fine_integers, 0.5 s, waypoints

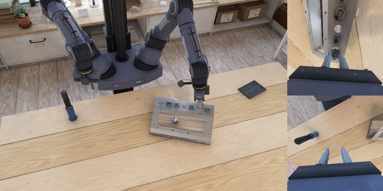R 400 -223 277, -1 2 -100, 33 94 1, 38. L 524 293 157, 9 16 -98, -89 45 -1, 24. Base. Camera 1206 -183 1092, -64 17 -75, 26 96 -1
40010,-22251,27710,-5317,-30839,-223,3840,52415,29277,15712,-15584,25354,1394,2378,0,0,0

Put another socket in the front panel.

38066,-26175,28273,-5475,-30881,83,3840,52419,29247,15264,-15579,25398,1389,0,1,-9,-1
